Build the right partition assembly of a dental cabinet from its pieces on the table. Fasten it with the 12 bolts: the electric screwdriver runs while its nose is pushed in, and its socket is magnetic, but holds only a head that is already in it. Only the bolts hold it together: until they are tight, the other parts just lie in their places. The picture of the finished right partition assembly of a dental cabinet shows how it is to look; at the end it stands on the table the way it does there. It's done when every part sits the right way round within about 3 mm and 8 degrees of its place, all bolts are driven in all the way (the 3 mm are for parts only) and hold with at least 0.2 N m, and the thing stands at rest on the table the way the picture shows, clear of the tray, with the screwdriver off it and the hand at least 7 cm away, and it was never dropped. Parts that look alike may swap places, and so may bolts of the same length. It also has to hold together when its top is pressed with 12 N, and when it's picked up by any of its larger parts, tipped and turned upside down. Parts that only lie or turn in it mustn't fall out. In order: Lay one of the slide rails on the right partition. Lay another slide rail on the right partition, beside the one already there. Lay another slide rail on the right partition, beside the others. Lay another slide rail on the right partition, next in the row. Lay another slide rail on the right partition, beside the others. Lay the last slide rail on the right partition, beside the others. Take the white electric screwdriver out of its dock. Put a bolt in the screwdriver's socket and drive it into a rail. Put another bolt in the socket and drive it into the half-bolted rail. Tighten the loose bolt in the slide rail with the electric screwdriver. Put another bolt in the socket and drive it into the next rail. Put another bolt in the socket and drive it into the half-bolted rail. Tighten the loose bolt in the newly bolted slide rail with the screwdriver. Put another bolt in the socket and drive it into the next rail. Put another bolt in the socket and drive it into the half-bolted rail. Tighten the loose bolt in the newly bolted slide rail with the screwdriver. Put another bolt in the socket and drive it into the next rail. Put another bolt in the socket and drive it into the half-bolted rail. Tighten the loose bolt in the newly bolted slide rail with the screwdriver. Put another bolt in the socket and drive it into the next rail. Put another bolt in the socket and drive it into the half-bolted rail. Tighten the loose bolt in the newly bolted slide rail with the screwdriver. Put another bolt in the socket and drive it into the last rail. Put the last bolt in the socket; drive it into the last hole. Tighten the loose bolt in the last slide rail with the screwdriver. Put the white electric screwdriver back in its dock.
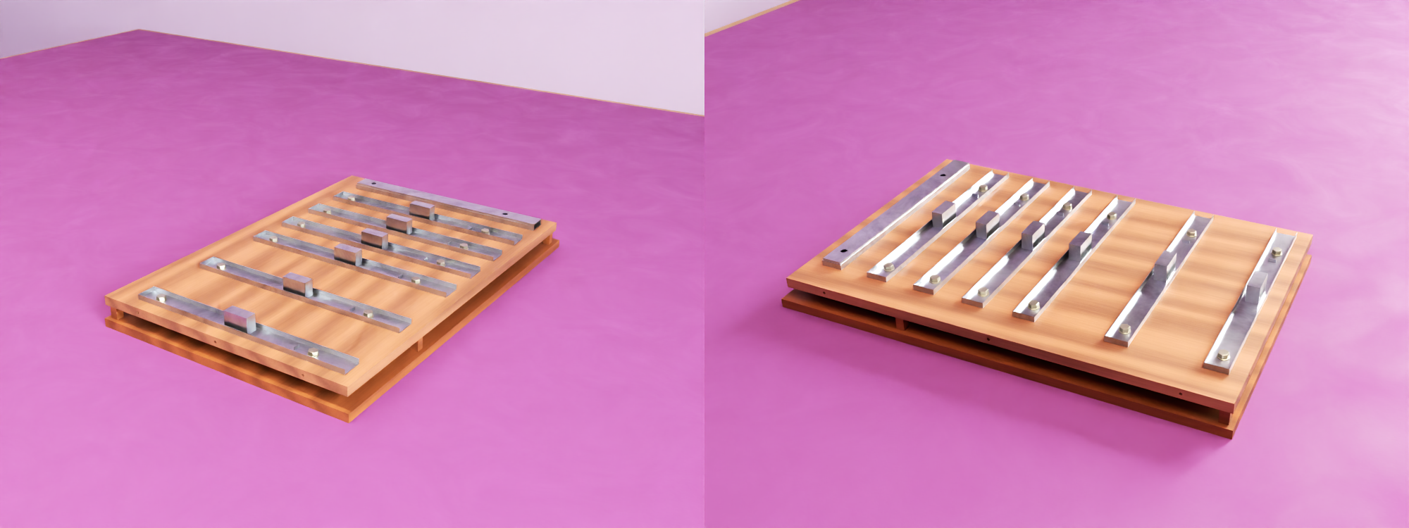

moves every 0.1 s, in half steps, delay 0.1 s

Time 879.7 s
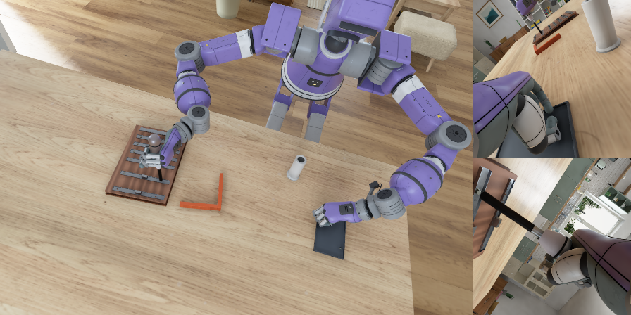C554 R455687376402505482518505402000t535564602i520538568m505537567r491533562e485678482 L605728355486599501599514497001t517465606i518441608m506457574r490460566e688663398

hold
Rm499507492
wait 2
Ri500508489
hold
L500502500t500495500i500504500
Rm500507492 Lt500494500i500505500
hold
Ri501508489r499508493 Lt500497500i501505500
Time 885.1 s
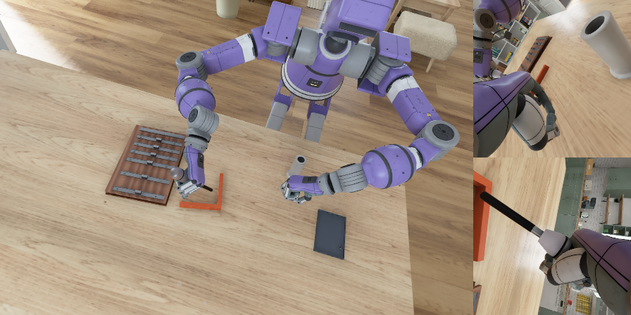C554 R489696351437561452560499420000t535564602i520538568m506537567r491533562e489676464 L570716366478594475587507451000t518459606i520447608m506455562r490457555e667659390

R580526450517476474500 L440536510484520505500
R578528454517478474500 L454536500490512505500
R577528458518480477500m500507492 L472524491495506503500
R579528459518478478500 L487512489
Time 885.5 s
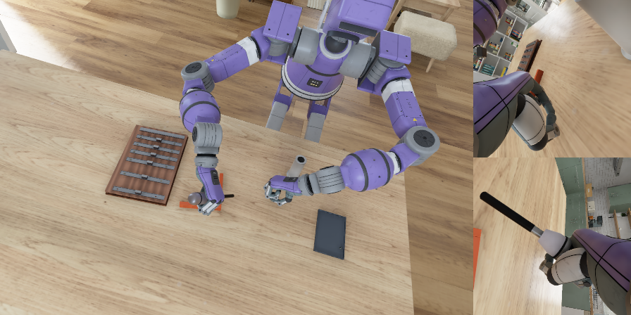C554 R508704339460579453573497432000t535564602i520538568m505537567r491533562e496676451 L559723365473591470580505441000t518459606i520447608m506455562r490457555e658664389

R580528455518478478500 L494506492
R574536461520482479500 L497502495
R576538466519482481500
R574540474518482485500 L500500500
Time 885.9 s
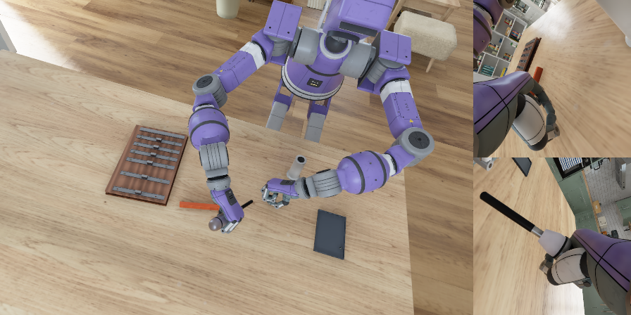C554 R523711332476588459581495442000t535564602i520538568m505537567r491533562e508677437 L559723364473591470581505441000t518459606i520447608m506455562r490457555e656665389

R568536480515484488500i500508489
R553532492511490491500
R537526502506494494500
R520516509503498497500
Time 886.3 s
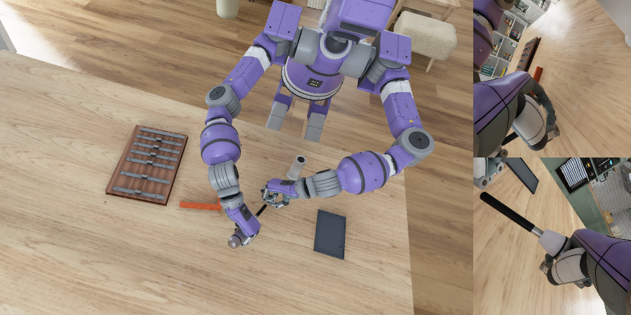C554 R536719330486593465585493448000t535564602i520538568m505537567r491534562e517679430 L559723364473591470581505441000t518459606i520447608m506455562r490457555e656665389

R510506508
R501502504i501508489
hold
R499498502 L500498500
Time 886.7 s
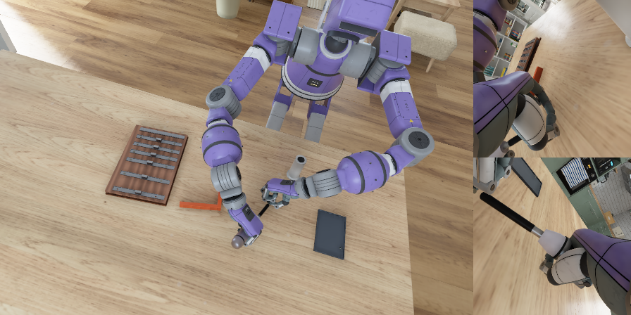C554 R537720331486593465585493448000t535564602i520538568m505537567r491534562e516680431 L559723364473591470581505441000t518459606i520447608m506455562r490457555e656665389

Le500494500
hold
R502500501502500501500
R502500501
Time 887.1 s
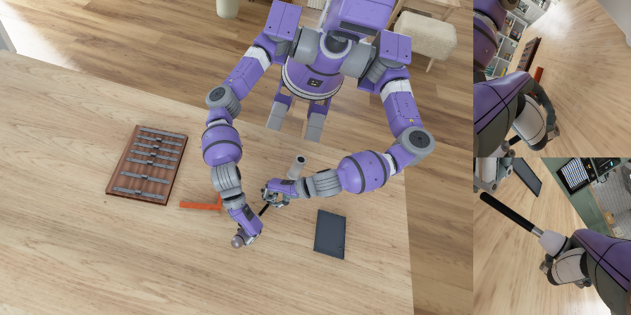C554 R537721331486593466585494448000t535564602i520538568m505537567r491534562e517680431 L559723364473591470581505441000t518459606i520447608m506455562r490457555e656665389

hold
Ri502508489
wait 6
Ri501508489
hold
hold
hold
hold
Rm500507491
hold
hold
L502500501500502506500t501494497i500505497m500500501r500500501
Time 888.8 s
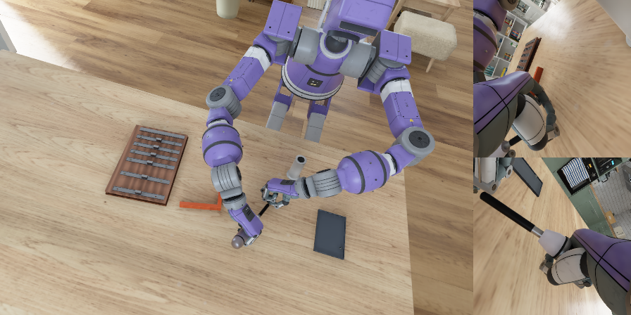C554 R537720331486593466585494448000t535564602i520538568m505537567r491533562e517679431 L559723364473591470581505441000t518459606i520447608m506455562r490457555e656665389

L504500501501510530500t502491495i501509495
Rm500507492 L506500500501516553500t502490494i502510494
Ri500508489 L506504494503516566500t502489494
L503504491504512564500e515610545
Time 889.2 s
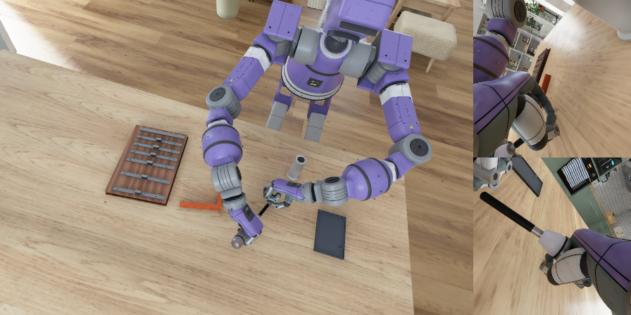C554 R537720331486593466585494448000t535564602i520538568m505537567r491533562e517679431 L558722364437574477566535434000t518459606i519447608m506455563r490457556e664682394

L501504492505508544500t502489493r500500499
L498498493504504520500
L497498497
L497500497502500501500
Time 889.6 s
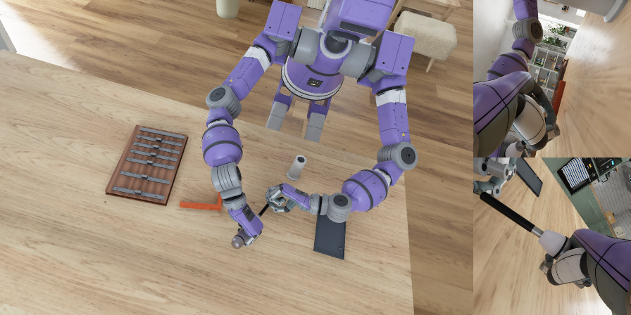C554 R537720331486593466585494448000t535564602i520538568m505537567r491533562e517679431 L557722363426565480558546433000t518459606i519447608m506455563r490457555e663691398

Ri501508489 L499500497503502497500m500500499
L500498500506504494500
L498498499513508487500
L497500497517512480500t501489493
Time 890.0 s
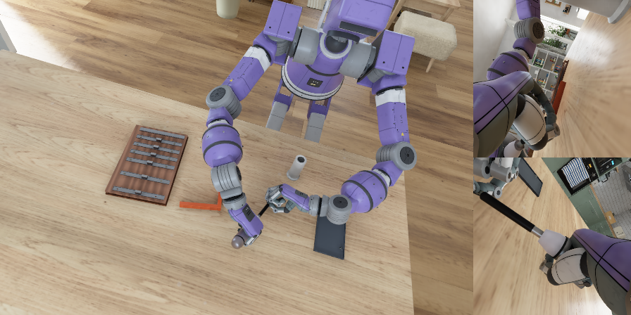C554 R537720331486593466585494448000t535564602i520538568m505537567r491533562e517679431 L557722363429569486558546433000t518459606i519447608m507455562r490457555e659689397

L499500497520514477500
L499498496521514475500
Ri502508489 L499498497518512478500
L499496497515510480500
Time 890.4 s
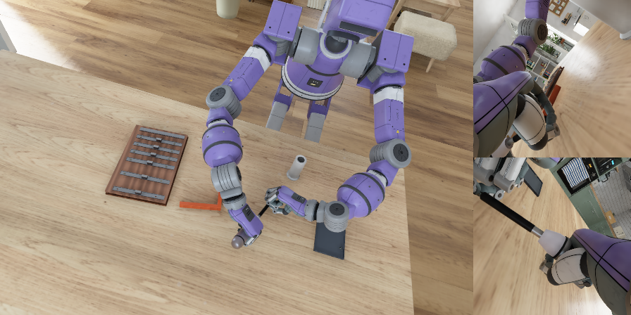C554 R537720331486593466585494448000t535564602i520538568m505537567r491533562e517679431 L557722363441581504559546434000t518459606i519447608m507455562r490457555e648682394

L501496498511506480500
L498496499502500475500
L496498501483486461500e516450484
L493498502467474447500
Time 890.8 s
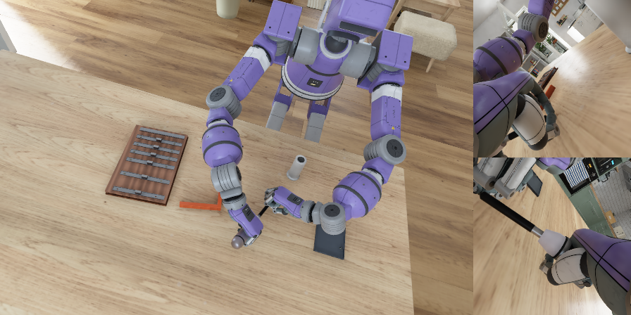C554 R537720331486593466585494448000t535564602i520538568m505537567r491533562e517679431 L558722363464593499572527436000t518459606i519447608m507455562r490457555e645675391

L492496504457468439500
L492500506452464434500e471386486
L492500504450462435500
Ri501509490 L495500503452464436500
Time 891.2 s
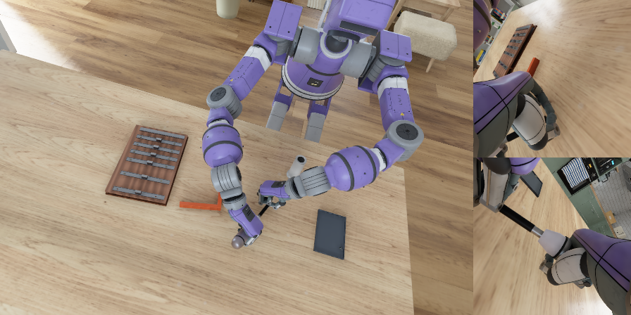C554 R537721331486593466585494448000t535564602i520538568m505537567r491533562e517679430 L558723362509594466585475454000t518459606i519447608m507455562r490457555e640653389

L496498501466474455500
L498498499483486480500
hold
Ri501508489
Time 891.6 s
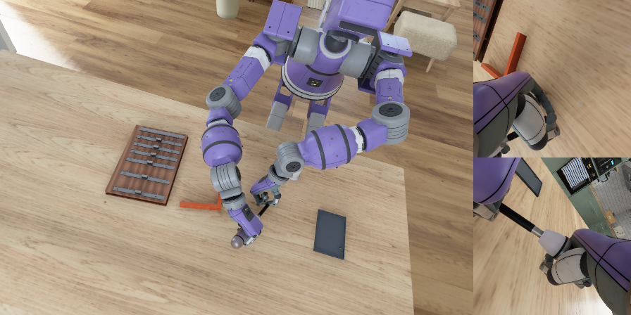C554 R537720331486593466585494448000t535564602i520538568m505537567r491533562e517679430 L559722362532583454582452470000t518459606i519447608m507455562r490457555e629645392

hold
Lt501490493
Rm500507493 L500500500503502503500t500492495i501507496e503498499
L501500503506504506500t500494496i501506497
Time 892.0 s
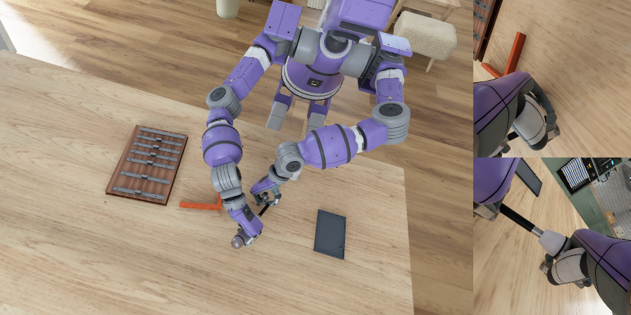C554 R537720331486593466585494448000t535564602i520538568m505537567r491533562e517679430 L559722362531583454583452470000t518459606i519447608m507455562r490457555e629645392

L503500503506504506500t500495496i501505497
L503502505t500495497i501504498
L505506510505502504500t500496497
Rm500507492 L508506513508504509500i501503498m500500501
